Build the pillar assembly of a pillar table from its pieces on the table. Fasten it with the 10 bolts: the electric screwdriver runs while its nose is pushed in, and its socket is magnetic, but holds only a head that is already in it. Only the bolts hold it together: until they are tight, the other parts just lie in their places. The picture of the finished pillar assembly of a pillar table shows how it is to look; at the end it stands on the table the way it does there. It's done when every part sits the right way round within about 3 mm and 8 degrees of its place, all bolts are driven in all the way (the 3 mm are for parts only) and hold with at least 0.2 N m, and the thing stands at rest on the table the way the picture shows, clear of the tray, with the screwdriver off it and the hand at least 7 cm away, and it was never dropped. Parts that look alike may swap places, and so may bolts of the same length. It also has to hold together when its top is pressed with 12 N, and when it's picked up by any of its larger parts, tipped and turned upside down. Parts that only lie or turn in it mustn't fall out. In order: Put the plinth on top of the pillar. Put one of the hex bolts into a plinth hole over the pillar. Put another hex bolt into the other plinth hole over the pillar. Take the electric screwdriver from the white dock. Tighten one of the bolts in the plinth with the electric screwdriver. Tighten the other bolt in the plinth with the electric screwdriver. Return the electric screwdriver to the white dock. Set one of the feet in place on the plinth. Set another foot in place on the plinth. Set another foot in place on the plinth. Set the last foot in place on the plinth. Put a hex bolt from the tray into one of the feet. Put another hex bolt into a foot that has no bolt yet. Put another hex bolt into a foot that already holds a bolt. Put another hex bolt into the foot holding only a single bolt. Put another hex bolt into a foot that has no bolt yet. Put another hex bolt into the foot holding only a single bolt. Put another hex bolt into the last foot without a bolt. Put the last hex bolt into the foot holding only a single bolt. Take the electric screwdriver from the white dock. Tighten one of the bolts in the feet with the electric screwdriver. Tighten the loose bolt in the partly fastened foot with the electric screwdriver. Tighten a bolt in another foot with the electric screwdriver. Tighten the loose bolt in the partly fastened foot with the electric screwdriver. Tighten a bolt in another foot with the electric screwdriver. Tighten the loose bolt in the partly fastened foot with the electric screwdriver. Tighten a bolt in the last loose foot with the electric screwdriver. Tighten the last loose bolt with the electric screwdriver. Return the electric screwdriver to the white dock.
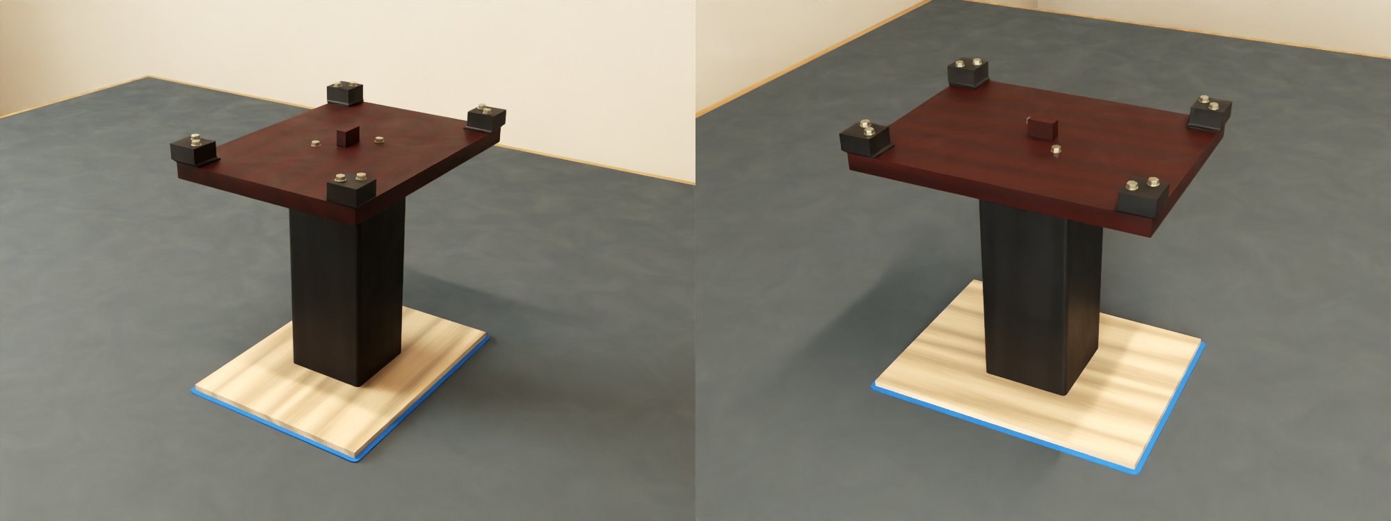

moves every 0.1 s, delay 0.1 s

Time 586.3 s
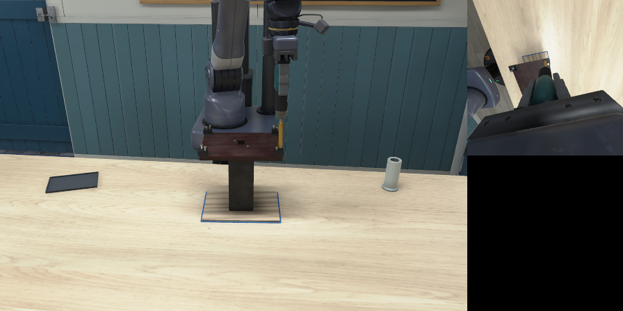C525 R526571493502600498507498400035e501512575

hold
hold
hold
R499503501
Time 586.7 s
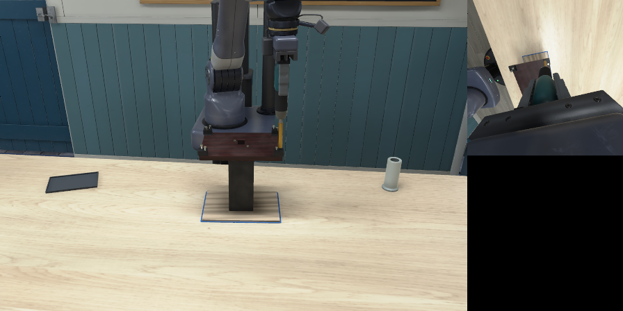C525 R526571493502600499507499400035e501512575

hold
R499503501
hold
hold
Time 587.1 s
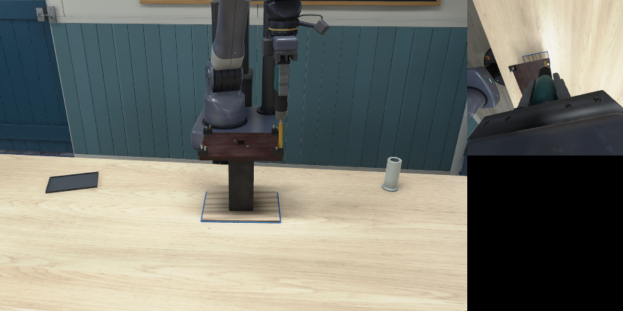C525 R526571493502600498507498400035e501512575

R500503500
hold
hold
R499503501
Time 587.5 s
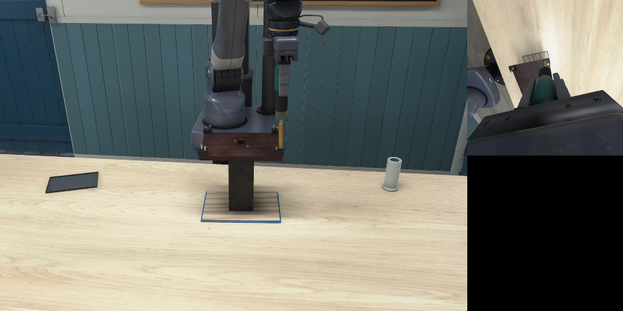C525 R527571493501600499507499400035e501512575

hold
R499504501
hold
hold
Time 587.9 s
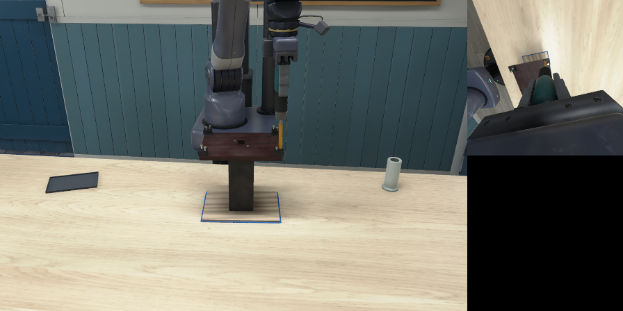C525 R527572493501600498507498400035e501512575

hold
hold
hold
hold
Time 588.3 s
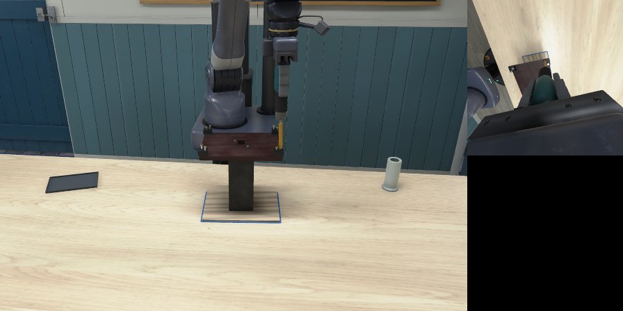C525 R527572493501600498507498400035e501512575

hold
hold
R499503501
R499504501
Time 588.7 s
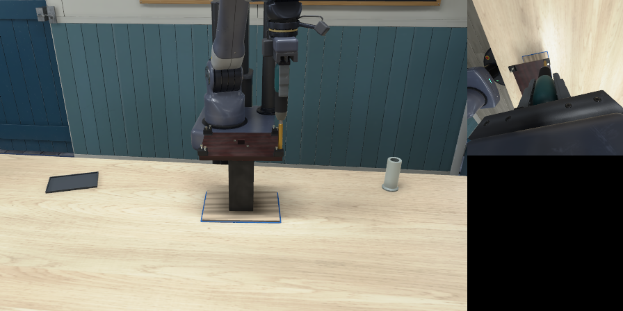C525 R527572493501600498507498400035e501512575

hold
hold
R499504501
hold
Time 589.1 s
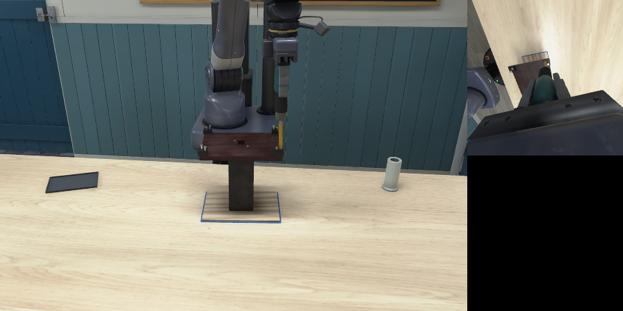C525 R527572493501600498507498400035e501512575

hold
hold
hold
R499504501
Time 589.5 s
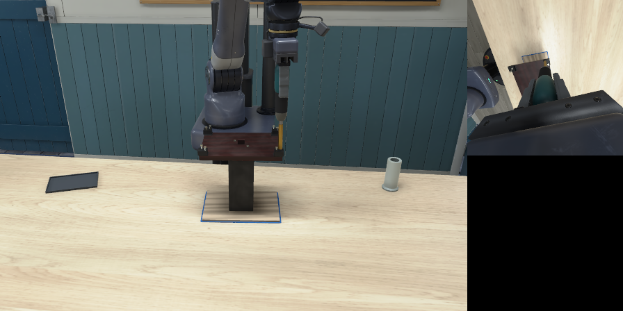C525 R527572493502600498508498400034e501512575

hold
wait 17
R499502501
R499500501
R499497501
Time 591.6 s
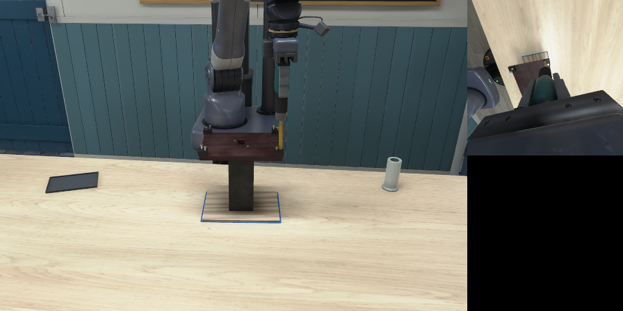C525 R527572493502600498507498400034e501512575

R499494501
R499490500
R498485500
R497489498
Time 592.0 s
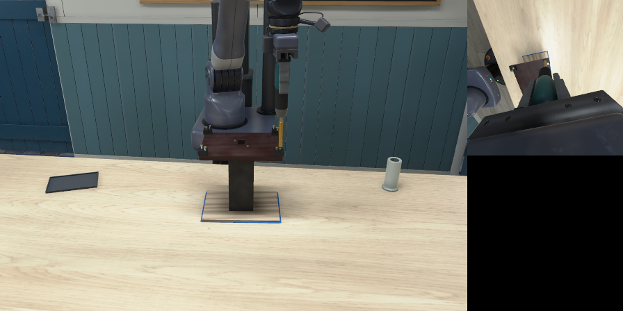C525 R527569493501600499507499400034e501512575

R495495495501500500500
R494499495
R495501496501500501500
R498501499
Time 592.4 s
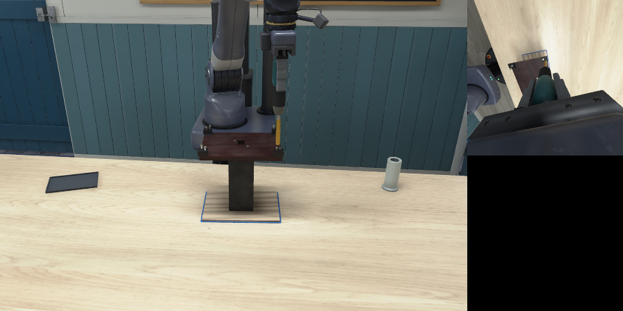C525 R525568491501600500507500400034e501514572

R499501500
R499500501
hold
hold
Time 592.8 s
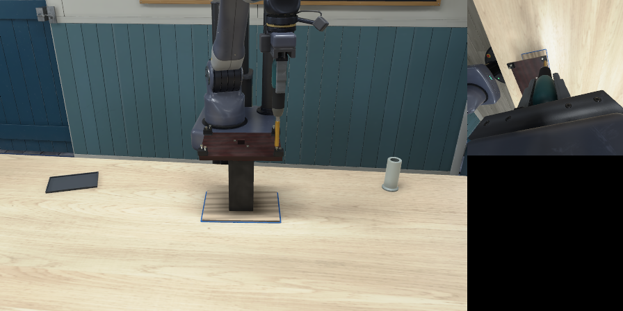C525 R525569490500600501507501400034e501514571

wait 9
R499501501
R499503501
R499504501
R499504501
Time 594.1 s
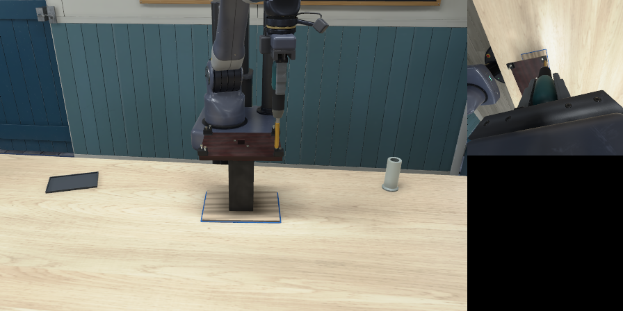C525 R525570490500600501507501400034e501514571

hold
R499503500
hold
hold
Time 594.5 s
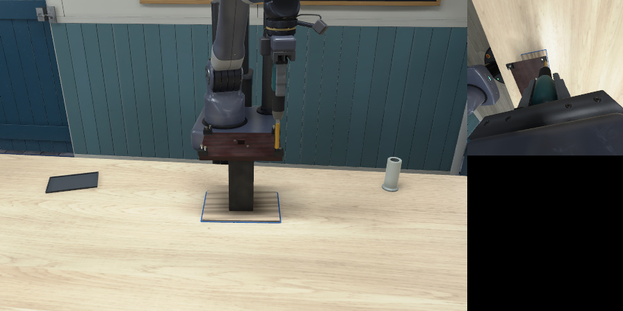C525 R525570490500600500507500400034e501514571

hold
hold
hold
hold
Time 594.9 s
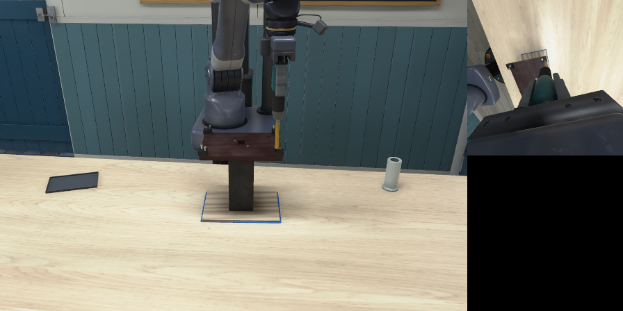C525 R525570490500600501507501400034e501514571

hold
hold
hold
hold
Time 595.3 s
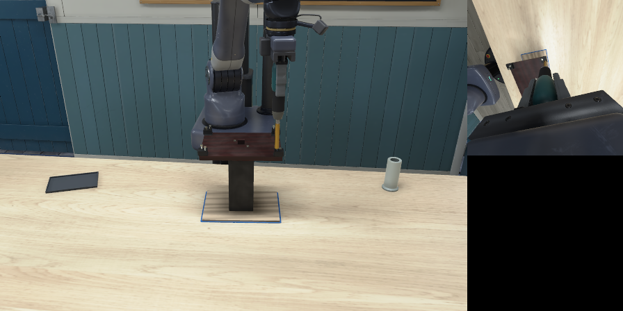C525 R525570490500600501507501400034e501514571

hold
hold
R498503501
R498504501
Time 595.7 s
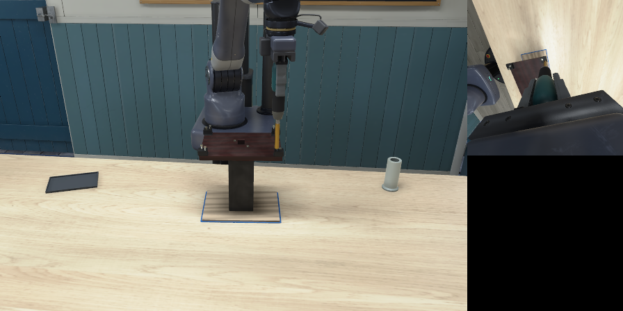C525 R525570490500600501507501400034e501514571

hold
hold
R499503501
hold
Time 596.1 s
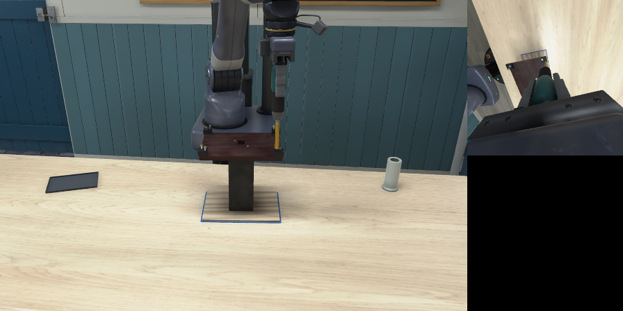C525 R524571490501600500507500400034e501514571

hold
hold
R499503500
hold
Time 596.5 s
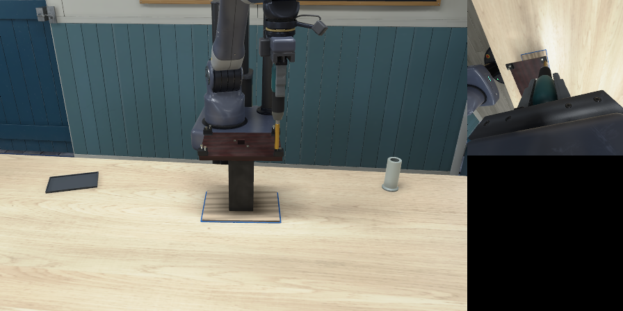C525 R524571490501600500507500400034e501514571

hold
hold
hold
hold
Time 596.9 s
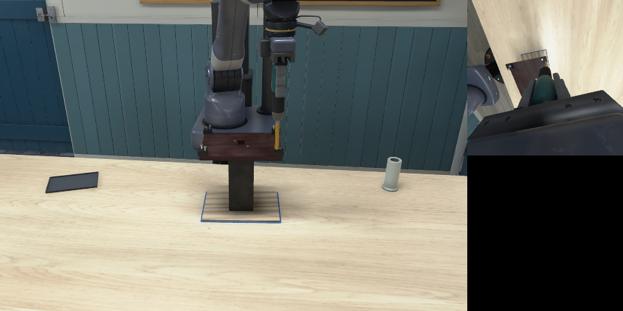C525 R524571490501600501507500400034e501514571

hold
hold
hold
hold
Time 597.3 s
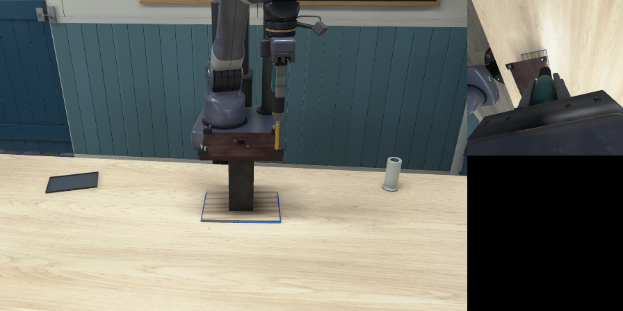C525 R524571490501600501507500400034e501514571

hold
R499503500
R499503501
hold
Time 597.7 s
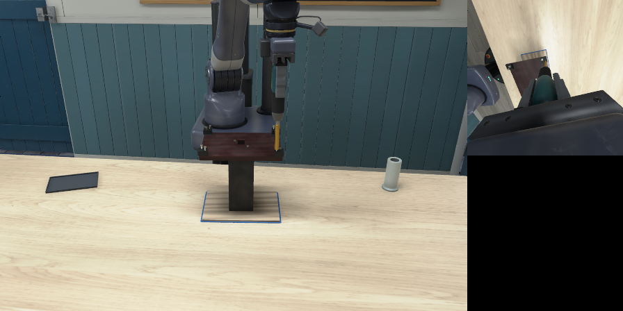C525 R524571490501600501507501400034e501514571

hold
R498503501
hold
R499503501
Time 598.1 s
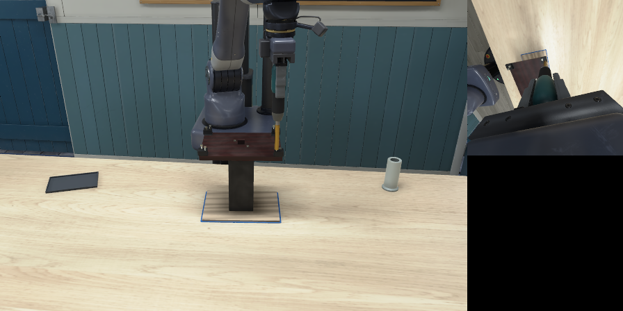C525 R524571490501600500507500400034e501514571

hold
hold
hold
hold
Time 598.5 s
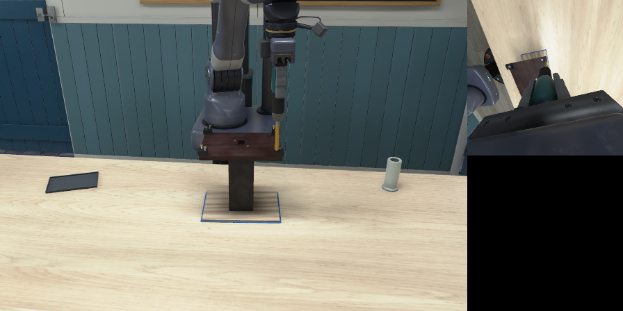C525 R524572490501600500507500400034e501514571

R499503501
hold
R499503501
hold
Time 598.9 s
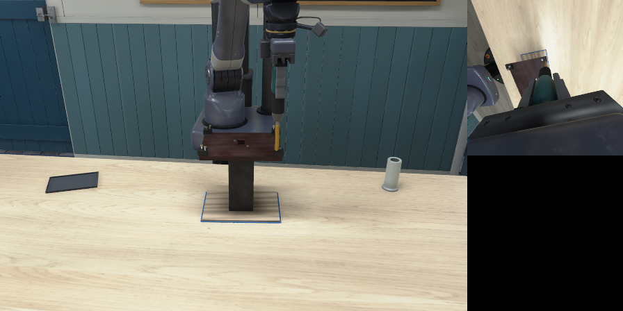C525 R525572490501600500507500400034e501514572

hold
hold
R499503500
hold
